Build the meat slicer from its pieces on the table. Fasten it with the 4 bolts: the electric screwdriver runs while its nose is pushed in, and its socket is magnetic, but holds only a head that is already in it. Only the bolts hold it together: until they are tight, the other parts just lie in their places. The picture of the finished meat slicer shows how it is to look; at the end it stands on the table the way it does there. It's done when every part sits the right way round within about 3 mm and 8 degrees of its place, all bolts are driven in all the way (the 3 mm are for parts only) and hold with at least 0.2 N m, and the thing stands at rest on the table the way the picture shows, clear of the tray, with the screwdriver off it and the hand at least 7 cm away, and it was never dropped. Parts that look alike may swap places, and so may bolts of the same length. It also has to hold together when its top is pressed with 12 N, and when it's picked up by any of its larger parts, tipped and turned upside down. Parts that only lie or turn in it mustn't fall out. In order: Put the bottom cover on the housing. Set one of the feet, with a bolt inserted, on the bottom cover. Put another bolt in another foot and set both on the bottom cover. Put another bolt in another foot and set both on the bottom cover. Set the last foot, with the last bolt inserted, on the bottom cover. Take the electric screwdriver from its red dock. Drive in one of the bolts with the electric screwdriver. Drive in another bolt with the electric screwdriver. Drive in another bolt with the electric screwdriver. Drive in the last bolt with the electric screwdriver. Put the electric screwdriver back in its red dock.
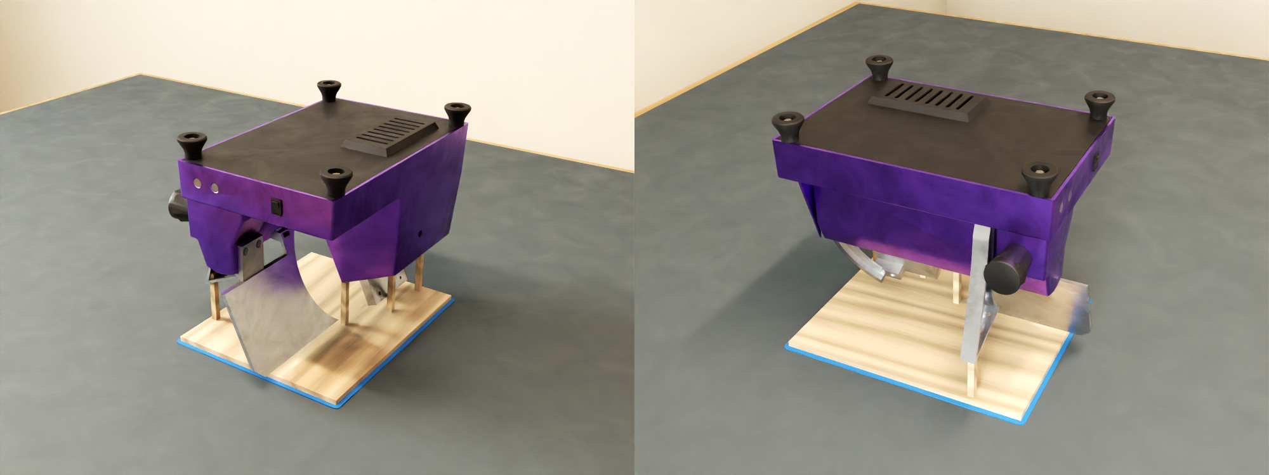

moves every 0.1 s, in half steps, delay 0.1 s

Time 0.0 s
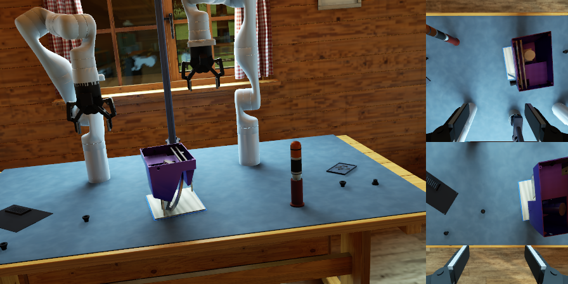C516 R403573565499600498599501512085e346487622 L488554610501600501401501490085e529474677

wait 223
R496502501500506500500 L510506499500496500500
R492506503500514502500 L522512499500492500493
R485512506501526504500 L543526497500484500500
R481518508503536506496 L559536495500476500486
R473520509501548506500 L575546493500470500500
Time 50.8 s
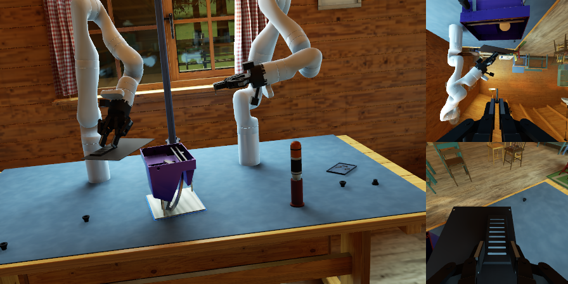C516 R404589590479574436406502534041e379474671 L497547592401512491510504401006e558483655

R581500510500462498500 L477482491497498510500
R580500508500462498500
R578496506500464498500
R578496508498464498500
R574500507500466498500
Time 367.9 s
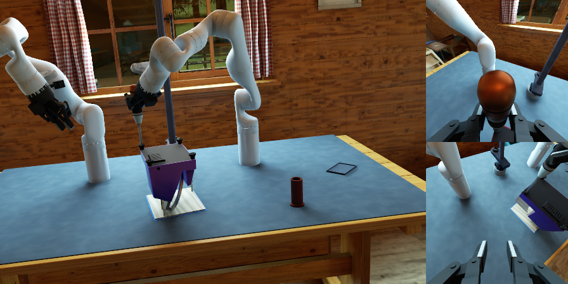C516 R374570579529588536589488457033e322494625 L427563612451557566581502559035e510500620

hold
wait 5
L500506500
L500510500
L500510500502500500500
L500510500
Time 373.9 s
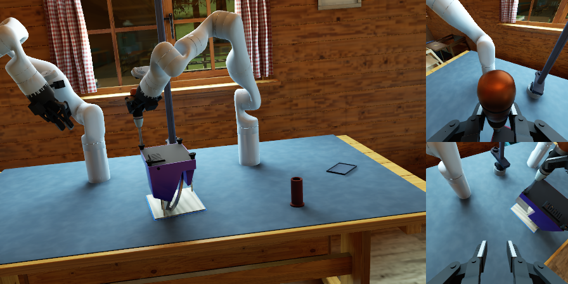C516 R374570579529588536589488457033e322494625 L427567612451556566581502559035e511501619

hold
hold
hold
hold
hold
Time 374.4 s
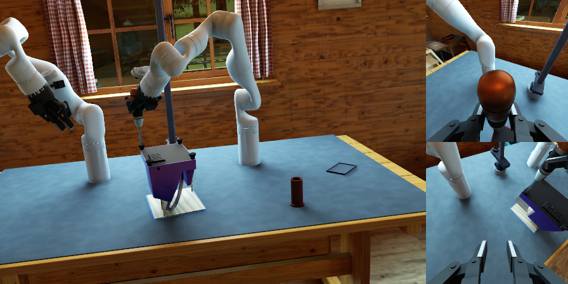C516 R374570579529588536589488457033e322494625 L427567612451556567581502559035e511501619

hold
hold
hold
hold
hold
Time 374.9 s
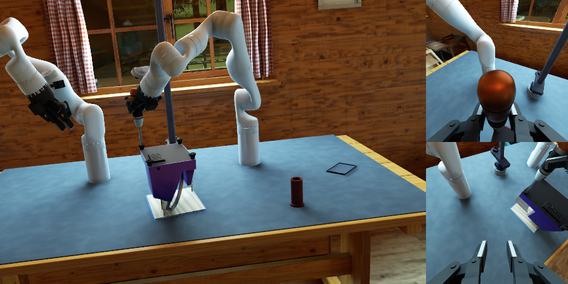C516 R374570579529588536589488457033e322494625 L427567612451556567581502559035e511501619

hold
hold
hold
hold
hold
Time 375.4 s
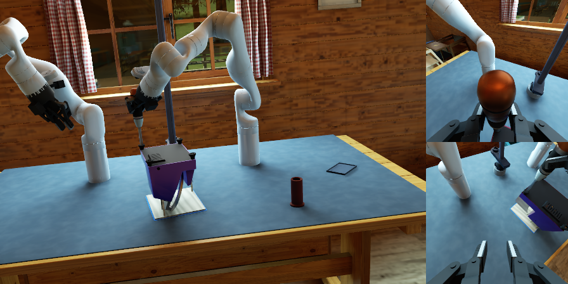C516 R374570579529588536589488457033e322494625 L427567612451556567581502559035e511501619

hold
hold
hold
hold
hold
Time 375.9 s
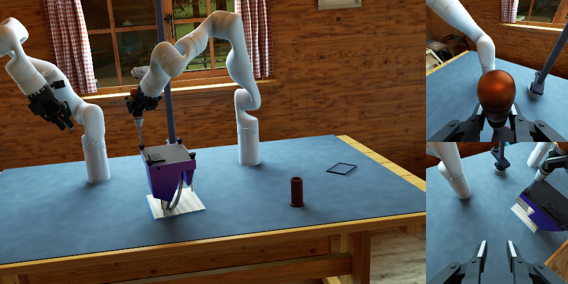C516 R374570579529588536589488457033e322494625 L427567612451556567581502559035e511501619

hold
hold
hold
hold
hold
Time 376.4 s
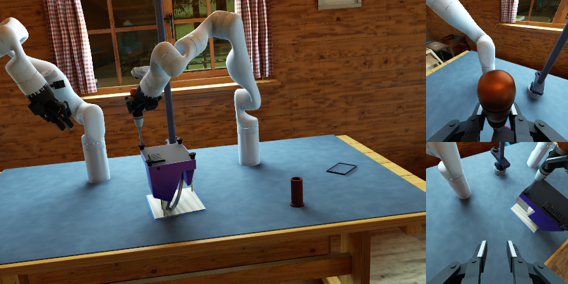C516 R374570579529588536589488457033e322494625 L427567612451556567581502559035e511501619

hold
hold
hold
hold
hold
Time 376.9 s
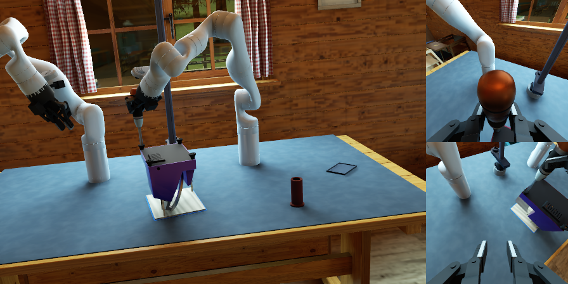C516 R374570579529588536589488457033e322494625 L427567612451556567581502559035e511501619

hold
hold
hold
L498510500
L498508500
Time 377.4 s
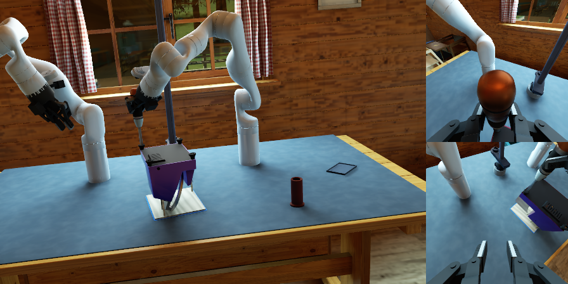C516 R374570579529588536589488457033e322494625 L427567612451556567581502559035e511501619

L500502500
L500494502
L500484502
L500478504
L509468505502498500500
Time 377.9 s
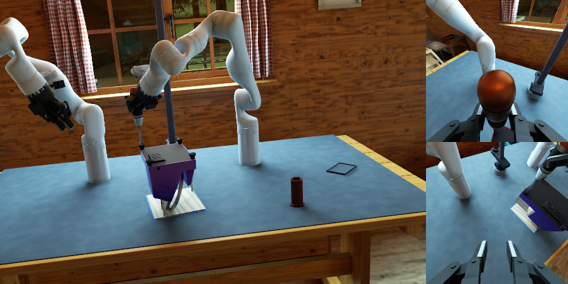C516 R374570579529588536589488457033e322494625 L426566612451556566581501559035e510501620

L523464509500496500500
L549476510500488500500
L572484517500484500500
L592490523500480500500
L601496527500478500500
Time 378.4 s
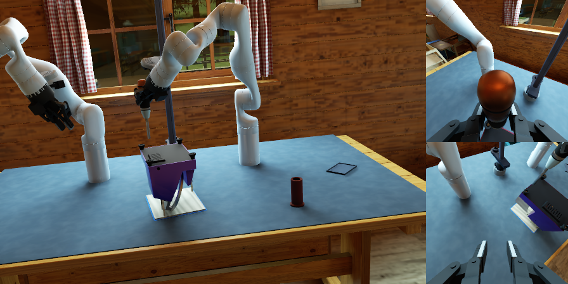C516 R374570579529588536589488457033e321494625 L436560615446556563576501565035e519493628

L600500526500480500500
L586500523500484500500
L560496520500490498500
L537498513500494498500
L515498506
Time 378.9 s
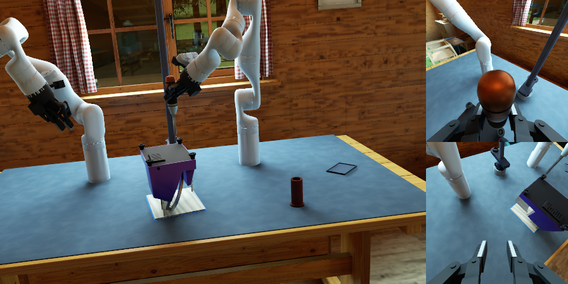C516 R374570579529588536589488457033e321494625 L458559621436556552564502577035e532482647

hold
L500498500500500500500
hold
L500498500
hold
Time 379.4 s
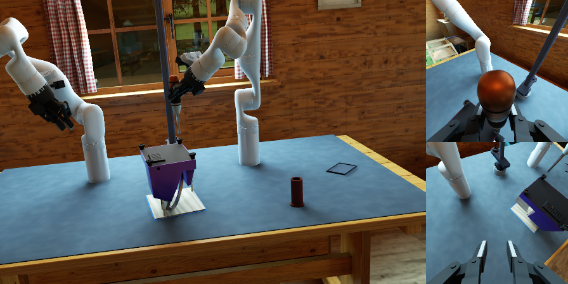C516 R374570579529588536589488457033e322494625 L460559622435556552563502577035e532481649

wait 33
L500500498
L500506498
L498512498
L498516498
L498516498
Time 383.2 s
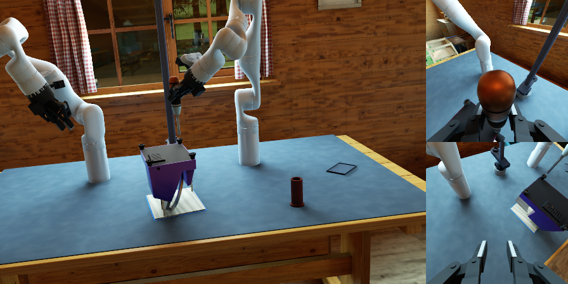C516 R374570579529588536589488457033e322494625 L460561622435556552563502577035e532481648

L498514498
L498508500
L500504500
L502506500
hold
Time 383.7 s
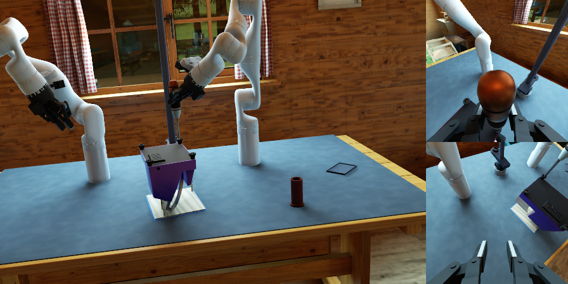C516 R374570579529588536589488457033e322494625 L460564622436556552563502577035e532482646

L502504500
L500504502
hold
L500504502
L502504502
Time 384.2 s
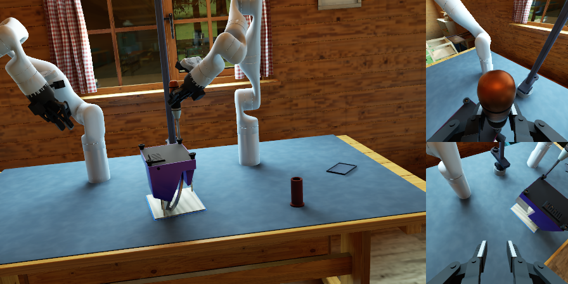C516 R374570579529588536589488457033e322494625 L460564622436557551563502577035e532482646

hold
hold
hold
hold
hold
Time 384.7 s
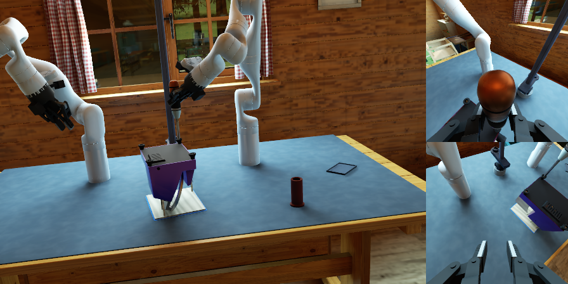C516 R374570579529588536589488457033e322494625 L460564622435556551563503577035e532482646

hold
hold
L502502502
L502500502
L502494502
L502488502
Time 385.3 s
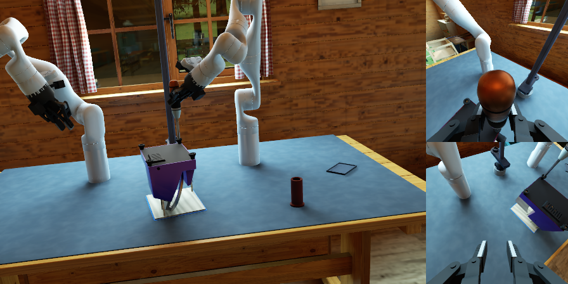C516 R374570579529588536589488457033e322494625 L460564622435556551563503577035e532482647

L500482502
L500482500500500500500
L500488500
hold
L500496500
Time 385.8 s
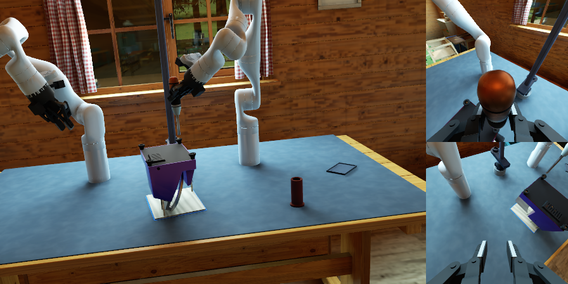C516 R374570579529588536589488457033e322494625 L460560622436556552563501577035e532481648

hold
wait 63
L500500500
L498504498
L495508495
L495512495
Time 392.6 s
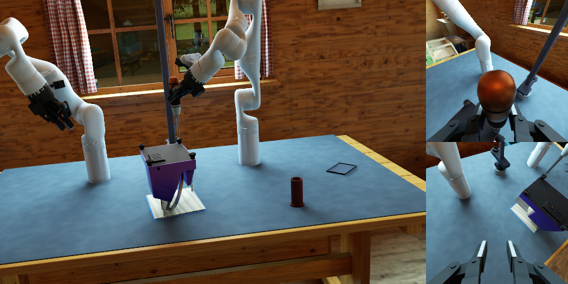C516 R374570579529588536589488457033e322494625 L460561622435556552563501577035e532481648

L497514496
L498512498
L498506500
L500502500
L502502500
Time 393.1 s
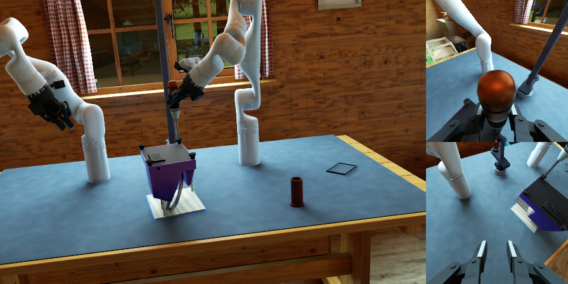C516 R374570579529588536589488457033e322494625 L459564621435556552563502577035e532482646

hold
hold
hold
L502500500
hold
